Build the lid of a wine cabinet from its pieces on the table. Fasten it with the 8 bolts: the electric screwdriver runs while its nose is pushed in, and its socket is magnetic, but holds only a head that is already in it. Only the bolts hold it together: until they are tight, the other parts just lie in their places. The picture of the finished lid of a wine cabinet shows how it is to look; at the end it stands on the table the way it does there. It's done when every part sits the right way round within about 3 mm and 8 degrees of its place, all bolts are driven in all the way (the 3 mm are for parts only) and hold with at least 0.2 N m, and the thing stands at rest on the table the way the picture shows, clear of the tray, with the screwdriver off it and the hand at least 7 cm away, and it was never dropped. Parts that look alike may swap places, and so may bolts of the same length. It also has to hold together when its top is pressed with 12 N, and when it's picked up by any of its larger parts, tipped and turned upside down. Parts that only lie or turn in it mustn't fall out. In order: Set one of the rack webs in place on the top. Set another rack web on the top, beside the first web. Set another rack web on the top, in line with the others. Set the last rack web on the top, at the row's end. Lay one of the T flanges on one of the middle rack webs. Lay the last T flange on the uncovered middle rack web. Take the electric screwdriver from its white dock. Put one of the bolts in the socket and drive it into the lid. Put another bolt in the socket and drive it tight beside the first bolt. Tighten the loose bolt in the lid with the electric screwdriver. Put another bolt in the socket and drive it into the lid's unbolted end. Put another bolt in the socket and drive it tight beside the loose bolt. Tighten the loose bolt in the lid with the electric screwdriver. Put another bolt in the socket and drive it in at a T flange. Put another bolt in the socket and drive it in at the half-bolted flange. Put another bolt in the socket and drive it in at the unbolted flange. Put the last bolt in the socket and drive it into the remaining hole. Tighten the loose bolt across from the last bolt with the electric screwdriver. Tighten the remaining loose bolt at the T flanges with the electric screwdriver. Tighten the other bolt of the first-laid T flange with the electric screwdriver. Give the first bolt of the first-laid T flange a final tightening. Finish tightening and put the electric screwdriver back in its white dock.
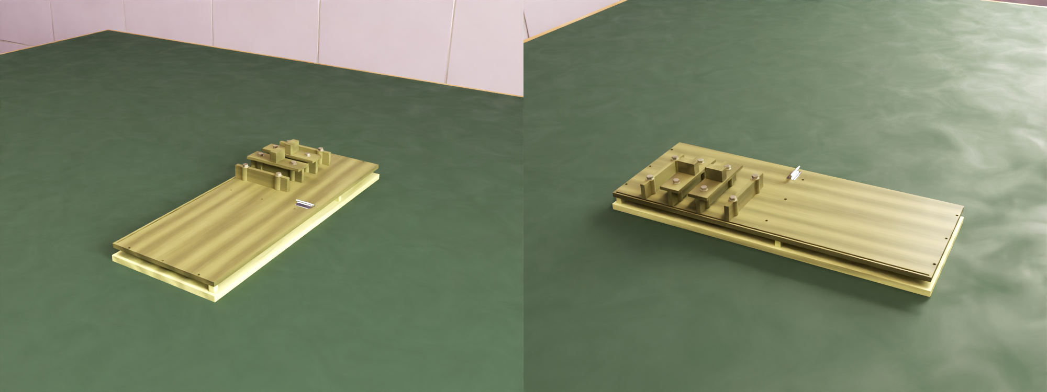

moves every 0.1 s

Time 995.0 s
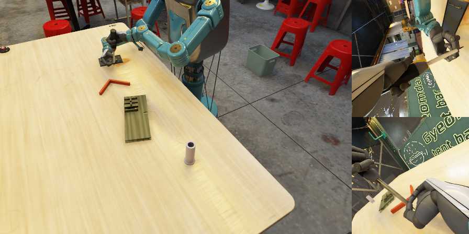C545 R408694559576520438436504423000t517539606i519551608m506545563e447675646 L406656544424539449563526426000t568405578i521469572m505471562e506641496

L497499505497516504500
L497499505498517504500
R501498499 L497498505498516504500i501499493
R501498499 L498499503498510503500
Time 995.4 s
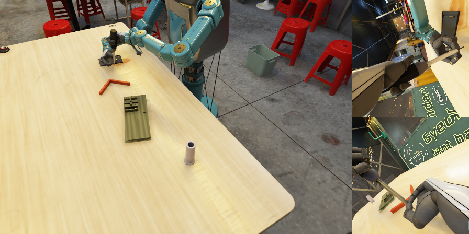C545 R408694559576520438436504423000t517538606i519551607m506545563e447675646 L404655547412533467542525413000t568405578i521469572m505471562e510639492

R500499500i501495497 L499500502
hold
L500500501501500500500
L500500500
